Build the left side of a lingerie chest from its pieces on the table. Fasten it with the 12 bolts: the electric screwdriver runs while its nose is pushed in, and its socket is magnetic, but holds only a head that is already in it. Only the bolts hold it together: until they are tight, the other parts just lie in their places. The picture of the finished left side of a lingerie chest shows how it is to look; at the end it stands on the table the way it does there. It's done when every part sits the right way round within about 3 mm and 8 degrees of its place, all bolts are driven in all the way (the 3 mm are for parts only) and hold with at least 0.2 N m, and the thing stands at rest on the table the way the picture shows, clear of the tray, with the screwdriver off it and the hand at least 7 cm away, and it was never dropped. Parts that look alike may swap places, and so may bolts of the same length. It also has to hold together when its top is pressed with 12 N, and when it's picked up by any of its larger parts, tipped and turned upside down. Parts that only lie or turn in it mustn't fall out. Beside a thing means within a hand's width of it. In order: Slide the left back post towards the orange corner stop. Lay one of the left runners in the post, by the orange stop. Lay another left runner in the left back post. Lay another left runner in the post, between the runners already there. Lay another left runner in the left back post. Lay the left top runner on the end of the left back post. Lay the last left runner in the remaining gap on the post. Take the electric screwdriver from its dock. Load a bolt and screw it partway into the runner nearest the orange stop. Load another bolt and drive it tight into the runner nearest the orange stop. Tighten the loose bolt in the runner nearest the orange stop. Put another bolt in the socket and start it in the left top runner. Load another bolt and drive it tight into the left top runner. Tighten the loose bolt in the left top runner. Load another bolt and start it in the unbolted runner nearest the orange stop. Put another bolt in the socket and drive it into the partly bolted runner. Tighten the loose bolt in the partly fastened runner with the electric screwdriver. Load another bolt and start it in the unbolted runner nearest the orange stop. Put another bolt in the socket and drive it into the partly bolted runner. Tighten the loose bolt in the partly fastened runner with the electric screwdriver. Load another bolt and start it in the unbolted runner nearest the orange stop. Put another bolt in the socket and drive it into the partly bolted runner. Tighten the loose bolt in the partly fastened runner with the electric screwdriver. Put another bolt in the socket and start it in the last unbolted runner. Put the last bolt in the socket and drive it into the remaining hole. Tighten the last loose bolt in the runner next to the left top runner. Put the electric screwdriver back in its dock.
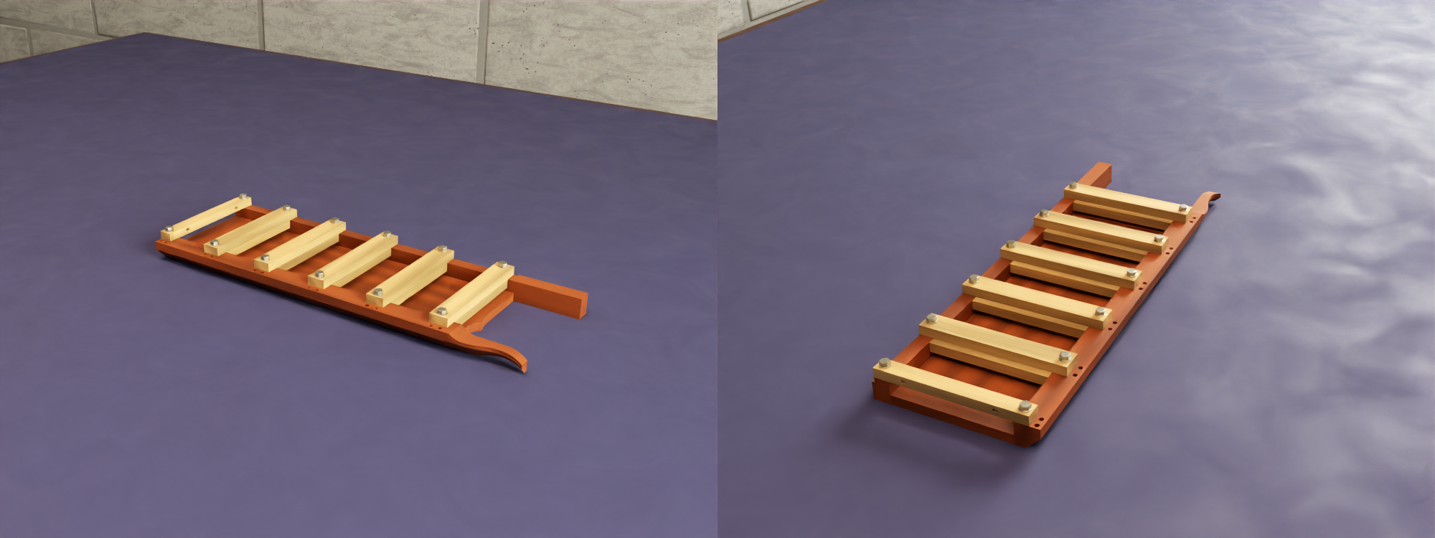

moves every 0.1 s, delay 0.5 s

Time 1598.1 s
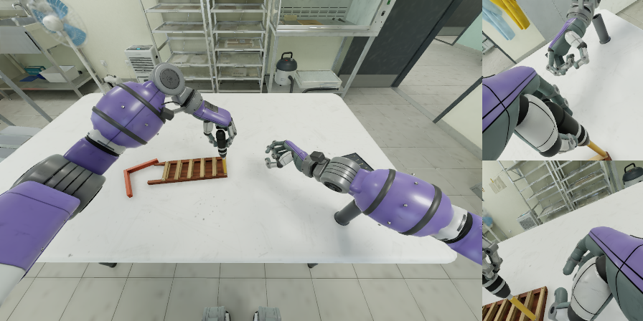C550 R519601339413548513515500599011t517528606i518566608m507543574r490540566e609569255 L485591345505600498401504489022t516475624i524437625m506439626r490457556e420564288 E500550

hold
hold
hold
hold
hold
Lt502478494
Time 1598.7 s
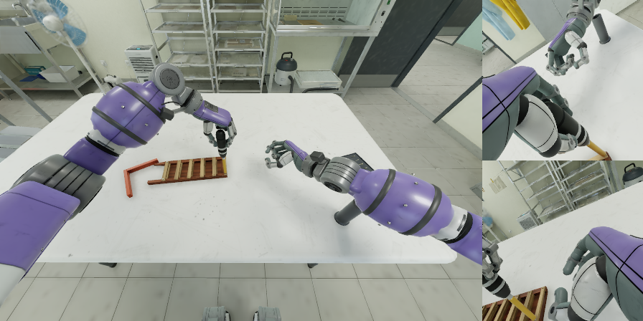C550 R519601339413548513515500599011t517528606i518566608m507543574r490540566e609569255 L485591345505600498401504489022t515475624i524438625m506439626r490457556e420564288 E500550

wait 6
L500500500
L500497500
L500496500
L501497500
hold
hold
L500501500
L500503500t503478493
L500503500
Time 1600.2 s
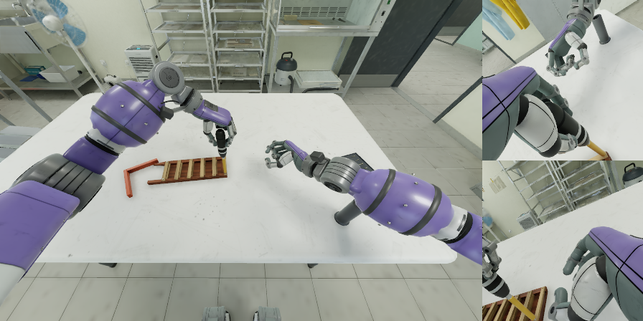C550 R519601339413548513515500599011t517528606i518566608m507543574r490540566e609569255 L485590345504600498401504489022t515475625i524438625m506439626r490457556e420564288 E500550

hold
hold
Lt501478494
Li498511496
hold
hold
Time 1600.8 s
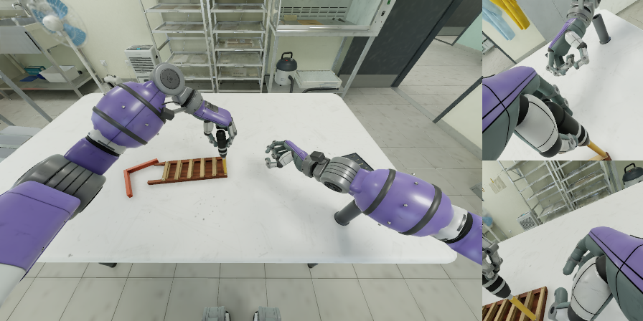C550 R519601339413548513515500599011t517528606i518566608m507543574r490540566e609569255 L485591345505600498401504489022t516475624i524437625m506439626r490457556e420564288 E500550

L500501500i498510497
hold
hold
hold
hold
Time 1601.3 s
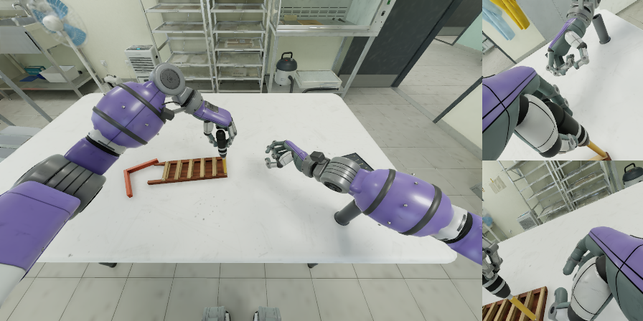C550 R519601339413548513515500599011t517528606i518566608m507543574r490540566e609569255 L485591345504600498401504489022t515475624i524438625m506439626r490457556e420564288 E500550

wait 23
Lt502478494
L500499500
L500497500
L500497501
L501497501
hold
L501500500
L500502500
L500503499
L500502499
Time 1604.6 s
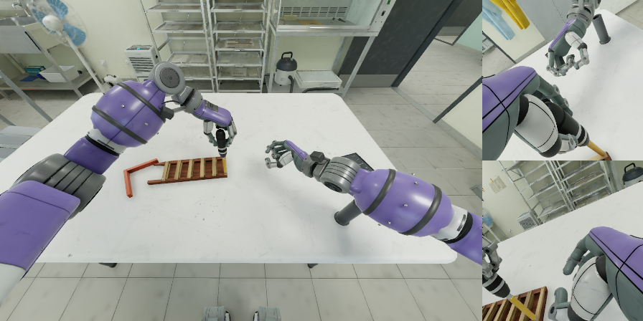C550 R519601339413548513515500599011t517528606i518566608m507543574r490540566e609569255 L485590345504600498401504489022t516475624i524438625m506439626r490457556e420564288 E500550

hold
hold
hold
hold
hold
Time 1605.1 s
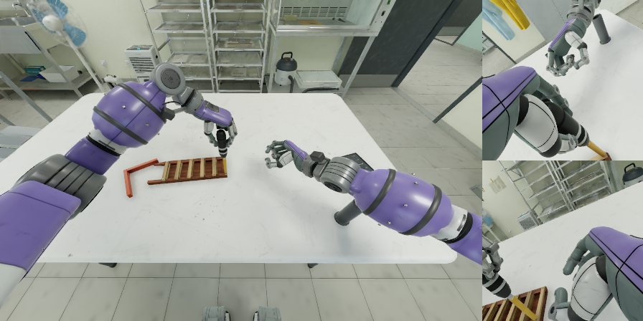C550 R519601339413548513515500599011t517528606i518566608m507543574r490540566e609569255 L485591345505600498401504489022t516475624i524438625m506439626r490457556e420564288 E500550

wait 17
Li497511496
hold
hold
hold
hold
hold
hold
hold
hold
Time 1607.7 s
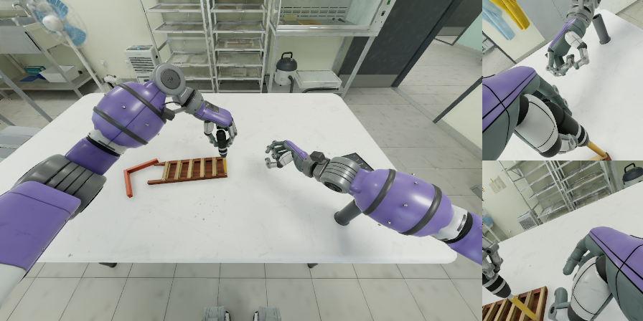C550 R519601339413548513515500599011t517528606i518566608m507543574r490540566e609569255 L485591345504600498401504489022t516475624i523438625m506439626r490457556e420564288 E500550

hold
hold
hold
L500499500
L500497500
L500497499
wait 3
L500501500
L500503500i499510497
hold
hold
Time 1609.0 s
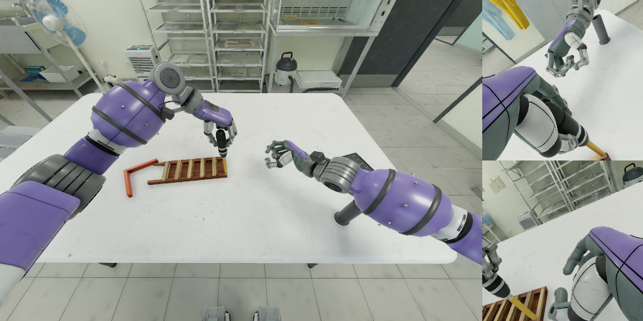C550 R519601339413548513515500599011t517528606i518566608m507543574r490540566e609569255 L485590345504600498401504489022t515476625i523438625m506439626r490457556e420564288 E500550

hold
hold
hold
hold
hold
Lt501478494
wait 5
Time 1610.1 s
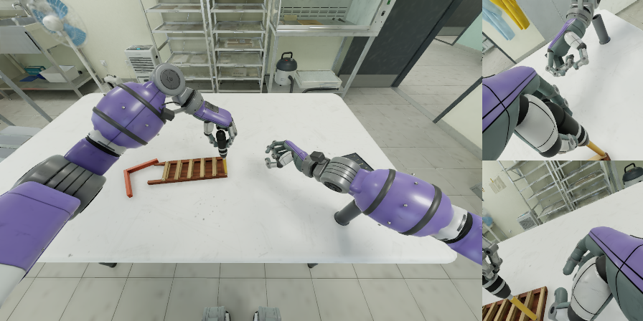C550 R519601339413548513515500599011t517528606i518566608m507543574r490540566e609569255 L485591345504600498401504489022t515475625i524438625m506439626r490457556e420565288 E500550

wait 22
L500499500
L500498501
L500496501
L500494500i498510496
L501493499
L501493499
hold
L500497500t502477493m499510496
